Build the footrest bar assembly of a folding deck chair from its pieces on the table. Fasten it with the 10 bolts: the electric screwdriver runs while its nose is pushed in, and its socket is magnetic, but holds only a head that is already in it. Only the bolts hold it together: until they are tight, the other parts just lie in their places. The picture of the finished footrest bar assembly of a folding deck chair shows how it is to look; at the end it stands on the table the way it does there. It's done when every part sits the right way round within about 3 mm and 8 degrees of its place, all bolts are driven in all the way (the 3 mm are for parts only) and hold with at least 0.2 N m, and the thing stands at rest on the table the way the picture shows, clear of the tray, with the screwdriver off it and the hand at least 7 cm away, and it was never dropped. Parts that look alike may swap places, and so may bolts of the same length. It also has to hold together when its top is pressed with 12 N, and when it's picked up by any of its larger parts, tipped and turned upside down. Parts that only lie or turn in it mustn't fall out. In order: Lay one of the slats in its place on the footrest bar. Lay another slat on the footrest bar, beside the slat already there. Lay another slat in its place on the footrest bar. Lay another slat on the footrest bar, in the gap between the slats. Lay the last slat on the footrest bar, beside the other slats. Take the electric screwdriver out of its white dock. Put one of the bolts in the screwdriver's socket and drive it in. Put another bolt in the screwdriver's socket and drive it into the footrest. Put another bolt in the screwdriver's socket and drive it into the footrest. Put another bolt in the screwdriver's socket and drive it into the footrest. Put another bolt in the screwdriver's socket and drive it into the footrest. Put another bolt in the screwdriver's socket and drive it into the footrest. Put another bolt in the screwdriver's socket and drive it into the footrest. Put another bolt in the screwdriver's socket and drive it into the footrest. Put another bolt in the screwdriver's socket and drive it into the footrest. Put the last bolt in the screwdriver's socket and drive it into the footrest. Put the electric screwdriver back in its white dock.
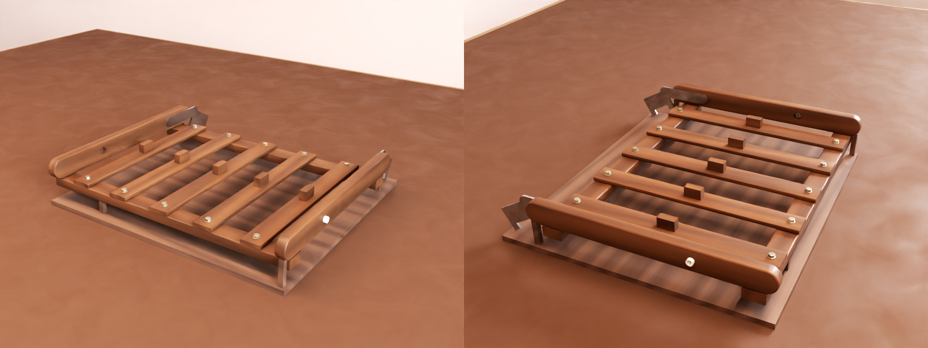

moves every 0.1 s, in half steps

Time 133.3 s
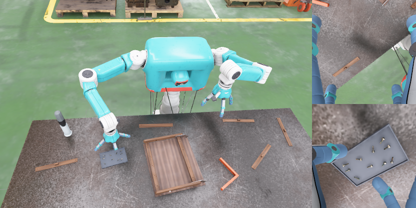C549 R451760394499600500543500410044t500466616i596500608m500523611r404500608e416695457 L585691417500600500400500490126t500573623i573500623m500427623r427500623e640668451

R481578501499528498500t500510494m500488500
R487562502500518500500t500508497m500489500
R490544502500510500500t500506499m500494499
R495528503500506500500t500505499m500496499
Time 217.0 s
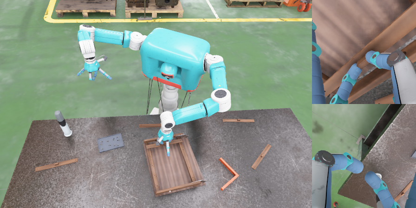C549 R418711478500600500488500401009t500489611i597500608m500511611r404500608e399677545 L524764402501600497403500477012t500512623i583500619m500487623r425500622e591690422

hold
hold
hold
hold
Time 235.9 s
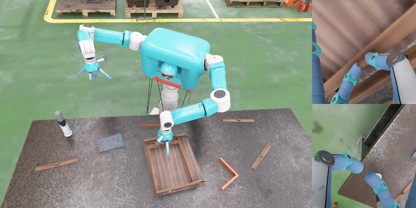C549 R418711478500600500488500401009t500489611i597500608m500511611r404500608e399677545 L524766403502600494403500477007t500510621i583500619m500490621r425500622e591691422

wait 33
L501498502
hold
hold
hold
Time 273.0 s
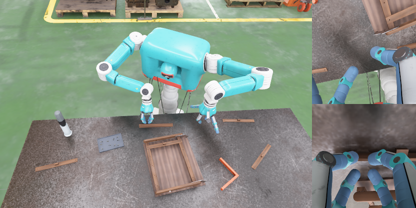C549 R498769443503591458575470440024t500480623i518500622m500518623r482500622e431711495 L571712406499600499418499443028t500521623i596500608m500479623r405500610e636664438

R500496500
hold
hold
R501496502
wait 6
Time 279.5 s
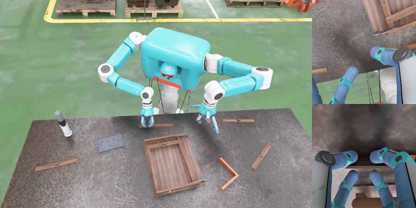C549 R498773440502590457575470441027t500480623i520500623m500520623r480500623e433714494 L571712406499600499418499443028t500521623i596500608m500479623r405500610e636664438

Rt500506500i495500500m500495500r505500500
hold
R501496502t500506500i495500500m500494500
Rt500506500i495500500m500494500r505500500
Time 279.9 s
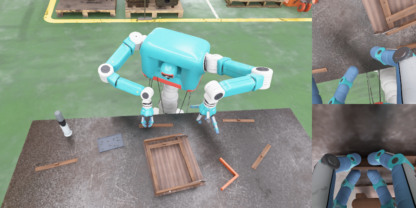C549 R498773440502590457575470441016t500486623i515500623m500515624r484500623e433714494 L571712406499600499418499443028t500521623i596500608m500479623r405500610e636664438

Rt500506500i495500500m500494500r505500500
Rt500506500i495500500m500494500r505500500
Rt500506500i494500500m500494500r505500500
Rt500501499i494500500m500499499
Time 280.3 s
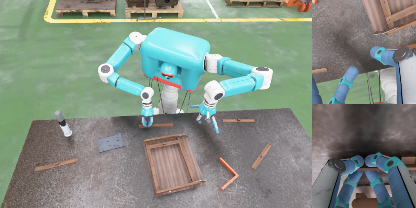C549 R498773440502590457575470441007t500491625i511500624m500511625r488500624e433714494 L571712406499600499418499443028t500521623i596500608m500479623r405500610e636664438

Rt500503498i498500499m500496498r502500499
Rt500508495i491500494m500488493r510500494
Rt500513493i485500490m500481489r517500490
Rt500515491i481500487m500478486r520500487
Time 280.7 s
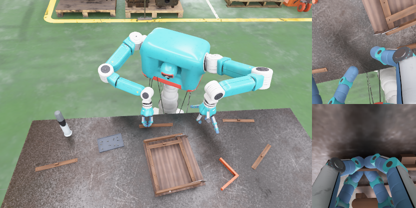C549 R498773440502590457575470441004t500492623i509500623m500509623r490500623e433714494 L571712406499600499418499443028t500521623i596500608m500479623r405500610e636664438

Ri482500488m500479487r519500488
hold
Rr518500489
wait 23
Ri482499489r518499489
Ri482499489r518499489
Ri482499489r518499489
Ri482499489r518499489
Ri482499489r518499489
Ri482499489r518499489
Ri482499489r518499489
Ri482499489r518499489
Ri482499489r518499489
Ri482499489r518499489
Ri482499489r518499489
Rt500514492i482499489r518499489
Ri482499489r518499489
Ri482499489r518499489
Ri482499489r518499489
Ri482499489r518499489
Ri482499489r518499489
Ri482499489r518499489
Ri482499489r518499489
Ri482499489r518499489
Ri482499488r518499489
Ri482499488r518499489
Ri482499488m499480488r518499489
Ri482499489r518499489
Ri482499489r518499489
Ri482499489r518499489
Ri482499488r518499488
Ri482499488r518499488
Ri482499488r518499488
Ri482499489m499480488r518499489
Ri482499489m499480488r518499489
Ri482499489r518499489
Ri482499488m499480487r518499488
Ri482499488m499480487r518499489
Ri482499488m499480487r518499489
Ri482499489r518499489
Ri482499489r518499489
Ri482499488m499480488r518499489
Ri482499488m499480488r518499489
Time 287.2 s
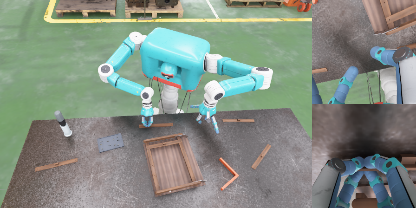C549 R498773440502590457575470441003t500492623i508500623m500509624r490500622e433714494 L571712406499600499418499443028t500521623i596500608m500479623r405500610e636664438

Ri482498488m499480488r518498489
Ri482498488m499480487r518498489 Lt500498500m500501500
R501492502i482498488m499480487r518498489 L497494502501502502500t500497499m500503499r499500499
R500486500i482498488m499480487r518498489 L488488504502504506500t500492497i497500503m500510496r501500500
R500476500i482498488m499480487r518498489 L470480506502510513500t500488494i495500504m500517492r503500503
R502466503500502497500i482498488m499480487r518498489 L452472509501518519500t500488494i495500504m500516492r505500504
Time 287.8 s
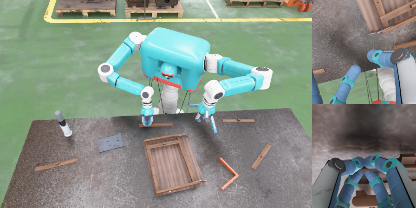C549 R498771440502590457575470441003t500492623i508500623m500509623r490500622e432713494 L567710407494600501416495447012t500513621i595500610m500488620r408500612e636664437

R501458502503508490500i482498488m499480487r518498489 L434468507500524527500t500493497i495500504m500510496r505500504
R500450497506516484500i482498488m499480487r518498489 L421470506501530536500t500509505i504500497m500489506r496500496
R503448493512528475500i482498488m499480487r518498489 L416476505499532540500
R505450489516536467500i482498488m499480487r518498489 L416484505497532541500m500488506r494500495
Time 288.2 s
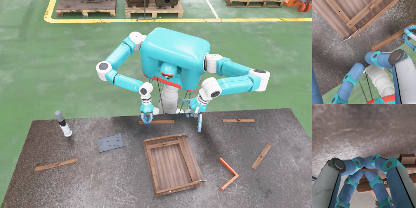C549 R499761439509592461562465430003t500492623i508500623m500509623r491500622e431710494 L550704408470595504410473466013t500514622i594500610m500488621r409500613e631666434

R502454489520542462500i482498488m499480487r518498489 L414496509495532542500
R500454486520546459500i482498488m499480487r518498489e492500506 L410510511491532543500e483528483
R501454484523546460500i482498488m499480487r518498489 L412522510490528541500
R502452486526546460500i482498488m499480487r518498489 L417528507490524539500
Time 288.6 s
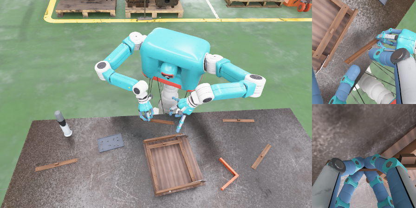C549 R499752436525592471524465410003t500492623i508500623m500509623r491500622e429710496 L530706409444582509417445489022t500518623i596500609m500483623r404500609e627672430

R504454488530546462500i482498488m499480487r518498489 L426530506490520531500
R502454486531546464500i482498488m499480487r518498489 L439532506493514525500
R504454488532546465500i482498488m499480487r518498489 L454530508494508516500
R505454487535544466500i482498488m499480487r518498489 L469526507496504508500
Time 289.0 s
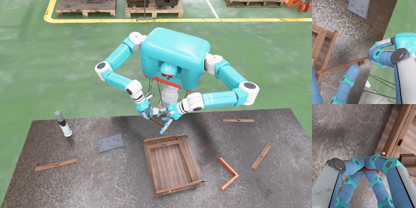C549 R500742433542589481483487402003t500492623i508500622m500509623r491500622e430711495 L515713410431571512428430502022t500518623i596500609m500483623r404500609e621681426

R505454487538542466500i482498488m499480487r518498489 L480518507
R504452485540542470500i482498488m499480487r518498489 L489508505
R504454485541542471500i482498488m499480487r518498489 L496502505
R504456488542540473500i482498488m499480487r517498489
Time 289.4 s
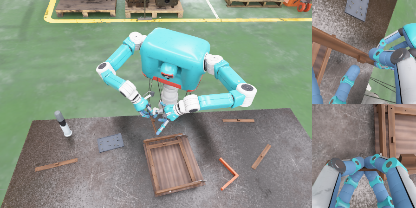C549 R502732430558581491453523415003t500492623i508500622m500509623r491500622e433710493 L512716411430571511429429503022t500518623i596500609m500483623r404500609e619682425

R499460488539534475500i482498488m499480487r517498489
R500464490534528479500i482498488m499480487r517498489
R503472493526522484500i482498488m499480487r517498489
R500480497518514490500i482498488m499480487r517498489
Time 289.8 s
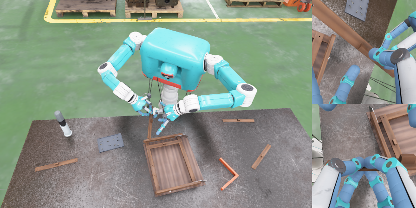C549 R502725428569573497443552436003t500492623i508500622m500509623r491500622e436709491 L512717411430571511429430503022t500518623i596500609m500483623r404500609e619682425

R499490498509506496500i482498488m499480487r517498489 L501496502
Ri482498488m499480487r517498489
Ri482498488m499480487r517498489
Ri482498488m499480487r517498489
Ri482498488m499480487r517498489
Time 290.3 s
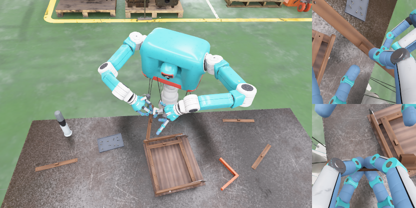C549 R502724427570572498442555440003t500492623i508500622m500509623r491500622e436708491 L512716411430571511429430503022t500518623i596500609m500483623r404500609e619682425

Ri482498488m499480487r517498489
Ri482498488m499480487r517498489
Ri482498488m499480487r517498489
Ri482498488m499480487r517498489
Ri482498488m499480487r517498489
Ri482498488m499480487r517498489
Ri482498488m499480487r517498489
Ri482498488m499480487r517498489
Ri482498488m499480487r517498489
Ri482498488m499480487r517497489
Ri482498488m499480487r517497489
Ri482497489m499480487r517497490
Ri482497489m499480487r517497490
Ri482497488m499480487r517497489
Ri482497488m499480487r517497489
Ri482497488m499480487r517497489
Ri482497489m499480487r517497490
Ri482497489m499480487r517497490
Ri482497489m499480487r517497490
Ri482497488m499480487r517497489
Ri482497488m499480487r517497489
Ri482497488m499480487r517497489
Ri482497489m499480487r517497490
Ri482497489m499480487r517497490
Ri482497489m499480487r517497490
Ri482497488m499480487r517497489
Ri482497488m499480487r517497489
Ri482497488m499480487r517497489
Ri482497489m499480487r517497490
Ri482497489m499480487r517497490
Ri482497489m499480487r517497490
Ri482497488m499480487r517497489
Ri482497488m499480487r517497489
Ri482497488m499480487r517497489
Ri482497488m499480487r517497490
Ri482497488m499480487r517497490
Ri482497488m499480487r517497490
Ri482497488m499480487r517497489
Ri482497488m499480487r517497489
Ri482497488m499480487r517497489
Ri482497488m499480487r517497490
Ri482497488m499480487r517497490
Ri482497488m499480487r517497490
Ri482497488m499480487r517497490
Ri482497488m499480487r517497490
Ri482497488m499480487r517497490
Ri482497488m499480487r517497489
Ri482497488m499480487r517497489
Ri482497488m499480487r517497490
Ri482497488m499480487r517497490
Ri482497488m499480487r517497490
Ri482497488m499480487r517497490
Ri482497488m499480487r517497490
Ri483497488m499480487r517497490
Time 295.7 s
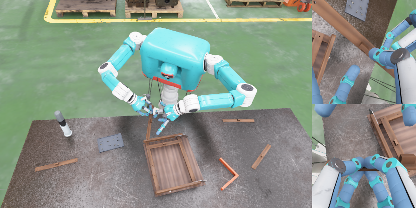C549 R502724427570572498442555440003t500492623i508500622m500509623r491500622e436708491 L512717411430571511429430503022t500518623i596500609m500483623r404500609e619682425

Ri483497488m499480487r517497490
Ri483497489m499480487r517497490
Ri482497489m499480487r517497490
Ri482497489m499480487r517497490
Ri482497489m499480487r517497490
Ri482497488m499480487r517497489
Ri482497488m499480487r517497489
Ri483497488m499480487r517497489
Ri483497489m499480487r517497490
Ri483497489m499480487r517497490
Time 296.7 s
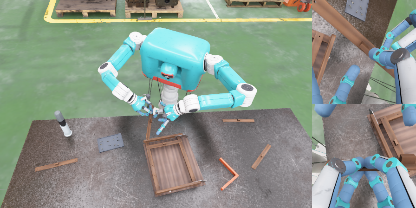C549 R502724427570572498442555440003t500492623i508500622m500509623r491500622e436708491 L512717411430571511429430503022t500518623i596500609m500483623r404500609e619682425

Ri483497489m499480487r517497490
Ri483497489m499480487r517497490
Ri483497489m499480487r517497490
Ri483497489m499480487r517497490
Ri483497489m499480487r517497490
Ri483497489m499480487r517497490
Ri483497489m499480487r517497490
Ri483497489m499480487r517497490
Ri483497489m499480487r517497490
Ri483497489m499480487r517497490 L497500502
Ri483497489m499480487r517497490 L492504503501500502500
Ri483497489m499480487r517497490 L491510504
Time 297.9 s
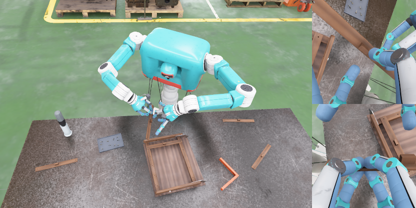C549 R502724427570572498442555440003t500492623i508500622m500509623r491500622e436708491 L511718411430570512430429502022t500518623i596500609m500483623r404500609e619683425

Ri483497489m499480487r517497490 L486514505
Ri483497489m499480487r517497490 L483516507
Ri483497489m499480487r517496490 L483518507
Ri483497489m499480487r517496490 L483518507503498500500
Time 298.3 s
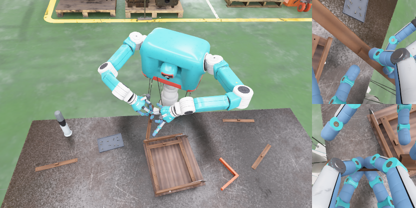C549 R502724427570572498442555440003t500492623i508500622m500509623r491500622e436708491 L507722412430570512430429502022t500518623i596500609m500483623r404500609e616684424

Ri483497489m498480487r517496490 L486514505
Ri483496489m498480487r517496490 L489508505
Ri483496489m498480487r517496490 L492504506
Ri483496489m498480487r517496490
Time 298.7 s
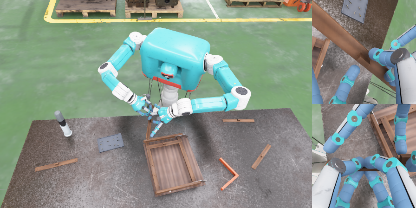C549 R502724427570572498442555440003t500492623i508500622m500509623r491500622e436708491 L505724413430570512430429501022t500518623i596500609m500483623r404500609e613686423

Ri483496489m498480487r517496490 L498498501
Ri483496489m498480487r517496490 Lt500498500m500502500e498492501
Ri483496489m498480487r517496490e496496501 Lt500495500m500505500
Ri483496489m498480487r517496490 Lt500495500
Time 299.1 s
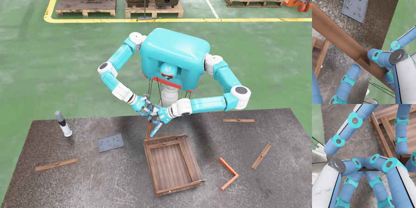C549 R502724427570572498442555440003t500492623i508500622m500509623r491500622e436708491 L505724413429570512430429501017t500515623i596500609m500485623r404500609e613685423

Ri483496489m498480487r517496490 Lt500495500m500505500
Ri483496489m498480487r517496490 Lt500495500m500505500
Ri483496489m498480487r517496490 L501498502t500495500m500505500
Ri483496489m498480487r517496490 Lt500495500m500506500
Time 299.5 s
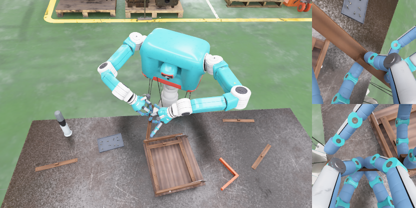C549 R502724427570572498442555440003t500492623i508500622m500509623r491500622e436708491 L505724413429570512430429501006t500509624i596500609m500490624r404500609e613685424

Ri483496489m498480487r517496490 Lt500496500m500506500
Ri483496489m498480487r517496490 Lt500496497m500507496
Ri483496489m498480487r517496489 Lt500491494i498500502m500514491r502500502
Rt500514491i483496489m498480487r517496490 Lt500486490i495500504m500520485r505500504
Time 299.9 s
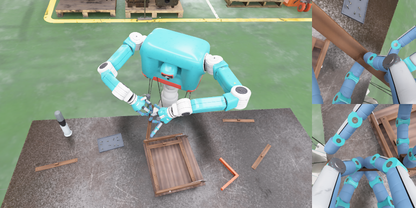C549 R502724427570572498442555440003t500492623i508500622m500509623r491500622e436708491 L505724413429570512430429501003t500508623i595500610m500492623r405500609e613685424

Ri483496489m498480487r517496490 Li493500505m500519487r507500506
Ri483496489m498480487r517496489 Lt500486491i494500505
Ri483496489m498480487r517496489 Lt500486492i495500504r505500504
Ri483496489m498480487r517496489 Li494500504r505500504
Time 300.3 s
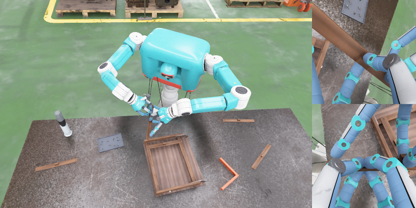C549 R502724427570572498442555440003t500492623i508500622m500509623r491500622e436708491 L505724413429570512430429501002t500508623i588500615m500492623r411500615e613685423

Ri483496489m498480487r517496489 Li495500503
Ri483496489m498480487r517496490 Lr503500502
Ri483496489m498480487r517496490 Li496500502
Ri483496489m498480487r517496489 Li495500503
Ri483496489m498480487r517496489 Li494500503r501500501
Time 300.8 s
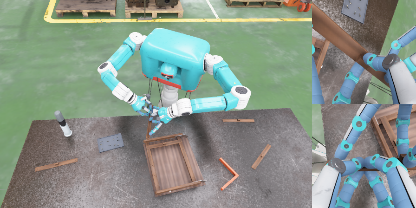C549 R502724427570572498442555440003t500492623i508500622m500509623r491500622e436708491 L505724413429570512430429501002t500508623i581500619m500492623r415500618e613685423

Rt500510495i489497494m499487493r511497494 Lr502500501
Rt500502499i497499499m500497499r503499499 Lr501500501
Rt500499500i501500500m500501500r499500500 Li497500501
Rt500498500i502500500m500502500r498500500 Lr498500498
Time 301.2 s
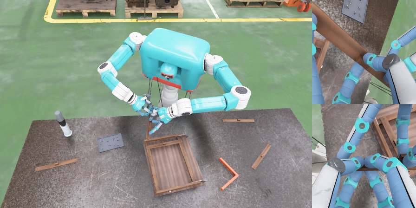C549 R502724427570572498442555440007t500491624i510500623m500510624r489500623e436708491 L505724413429570512430429501002t500508623i576500621m500492623r418500619e613685423

Rt500497499i503500499m500503499r497500499
Rt500494499i505500499m500506499r495500499
Rt500489499i511500500m500510499r490500500
Rt500492500m500508500
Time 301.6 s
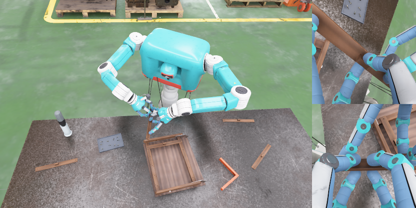C549 R502724427570572498442555440020t500483622i517500622m500517623r483500622e436708491 L505724413429570512430429501002t500508623i575500622m500492623r419500620e613685424

Ri505500501m500505500r496500501
Rt500497501
R500494503t500497501
R495488503t500497501
R486480505t500497501
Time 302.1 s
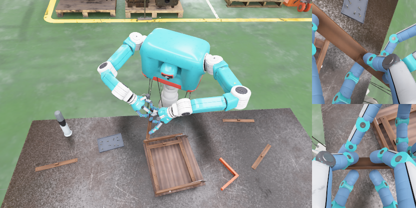C549 R501723427570572498442555440026t500481623i520500623m500520623r480500623e435707491 L505724413429570512430429501002t500508623i575500622m500492623r418500620e613685424

R473470504
R463462504t500501500
R458458503
R462458502
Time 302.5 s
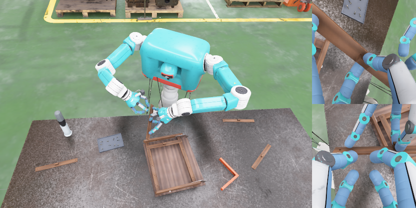C549 R494716428570572498442555440027t500480623i520500623m500520623r480500623e432703492 L505724413429570512430429501002t500508623i575500622m500492623r419500620e613685423

R475470503
R486480505
hold
hold
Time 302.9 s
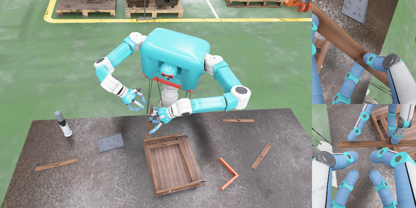C549 R490712428570572498442555440026t500480623i520500623m500520623r480500623e431701492 L505724413429570512430429501002t500508623i575500622m500492623r419500620e613685424

hold
hold
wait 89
Lt500486491
hold
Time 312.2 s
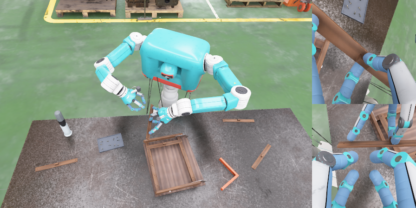C549 R490712428570572498442555440026t500480623i520500623m500520623r480500623e431701492 L505724413429570512430429501002t500508623i575500622m500492623r418500620e613685424

hold
hold
hold
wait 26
R501494502 L503496500503496498500
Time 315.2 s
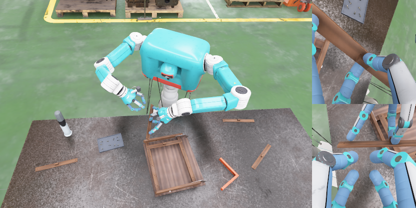C549 R490712428570572498442555440026t500480623i520500623m500520623r480500623e431701492 L505724413430570512430429500002t500508623i575500622m500492623r417500619e613685424

R501488502 L505496497505492494500
R495478503 L510498490511484488500
R487470509501500504500 L514500485519474482500
R475464520500500510500 L518502480527462476500
